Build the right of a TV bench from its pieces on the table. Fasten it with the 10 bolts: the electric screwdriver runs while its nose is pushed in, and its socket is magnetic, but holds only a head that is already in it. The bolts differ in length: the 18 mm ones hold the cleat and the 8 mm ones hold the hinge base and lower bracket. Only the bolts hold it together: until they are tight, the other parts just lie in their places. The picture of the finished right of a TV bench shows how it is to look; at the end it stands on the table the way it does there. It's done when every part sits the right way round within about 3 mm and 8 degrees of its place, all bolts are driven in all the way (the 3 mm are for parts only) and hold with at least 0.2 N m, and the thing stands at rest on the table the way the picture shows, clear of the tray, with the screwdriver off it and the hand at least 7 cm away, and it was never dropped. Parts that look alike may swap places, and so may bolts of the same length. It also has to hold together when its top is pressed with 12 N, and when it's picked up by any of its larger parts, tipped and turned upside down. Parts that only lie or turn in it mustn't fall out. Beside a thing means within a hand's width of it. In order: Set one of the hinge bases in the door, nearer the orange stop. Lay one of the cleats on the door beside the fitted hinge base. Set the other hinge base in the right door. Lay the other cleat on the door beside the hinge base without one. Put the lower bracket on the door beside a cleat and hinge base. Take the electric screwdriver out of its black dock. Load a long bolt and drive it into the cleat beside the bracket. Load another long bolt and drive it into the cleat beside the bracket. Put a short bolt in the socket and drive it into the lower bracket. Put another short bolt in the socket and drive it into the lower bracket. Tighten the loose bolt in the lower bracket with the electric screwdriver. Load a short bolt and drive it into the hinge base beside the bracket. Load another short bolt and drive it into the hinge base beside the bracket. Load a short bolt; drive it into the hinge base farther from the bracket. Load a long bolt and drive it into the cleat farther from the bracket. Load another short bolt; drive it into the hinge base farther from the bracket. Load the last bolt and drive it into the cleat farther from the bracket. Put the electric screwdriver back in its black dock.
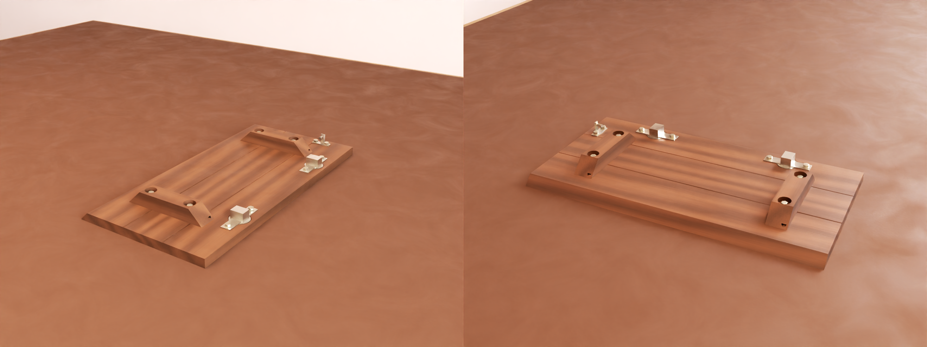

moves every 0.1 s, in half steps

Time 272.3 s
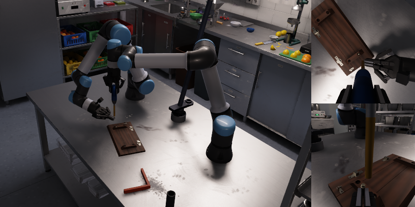C530 R453768661589528465464498407002 L456719658499600498404500527033

hold
R500502500
hold
R500500500
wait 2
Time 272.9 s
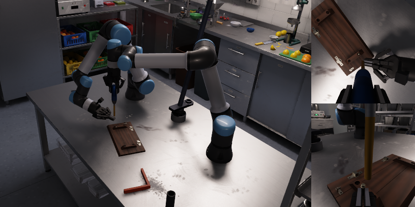C530 R453769660589528464464498407002 L456719658499600499404500527033

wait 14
L502498501503500500500
L502498504506500500500
hold
hold
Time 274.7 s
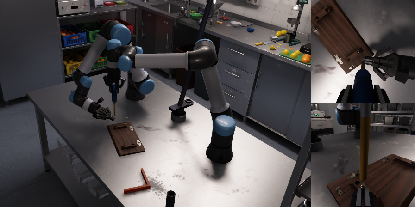C530 R453769660589528464464498407002 L456720659500600501404499527033

L500500500
L500502500
L500504500
L500504500
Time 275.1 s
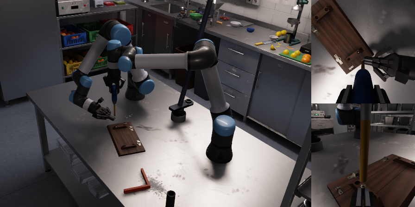C530 R453769660589528464464498407002 L456720659500600501404499527033

L500504500
L500504500
L500504500
L500504500
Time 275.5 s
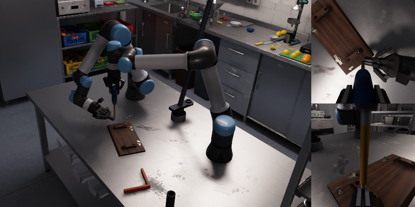C530 R453769660589528464464498407002 L456722659500600501404499527033

L500504500
L500504500
L500502500
L500502500
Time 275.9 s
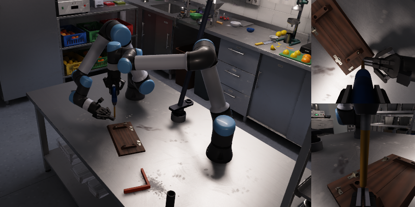C530 R453769660589528464464498407002 L456723659500600501404499527033

L500500500500510500500
L500500500500522500500
L500500500500528500500
L500500500500526500500
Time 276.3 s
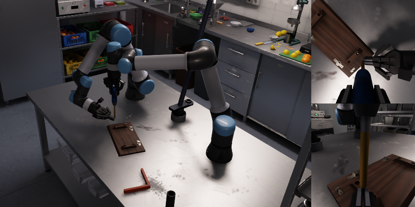C530 R453769660589528464464498407002 L456723659500600501408499540033

L500498500500516500500
hold
hold
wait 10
R500500500500500500514
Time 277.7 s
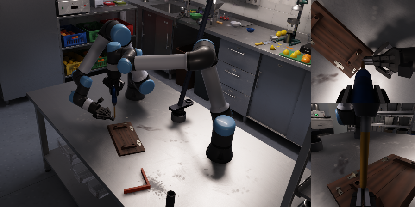C530 R453769660589528464464498407002 L456723659500600501411499546033

R500500500500500500504
hold
hold
L500500500
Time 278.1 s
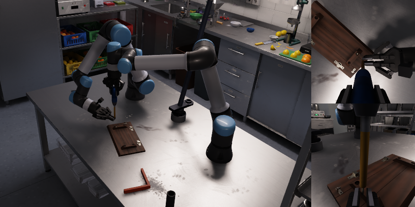C530 R453769660589528464464498407010 L456723659500600501411499546033

hold
hold
hold
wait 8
R499500502 L503498500
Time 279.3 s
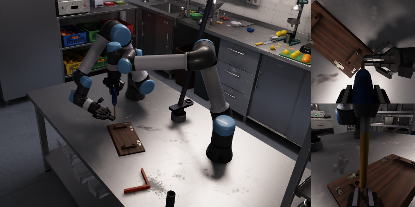C530 R453769660589528464464498407010 L456723659500600501411499546033

R490498505 L510500498
R484496507502500501500 L521502497
R485500505505500507500 L536506494
R492508503507500514500 L548510493
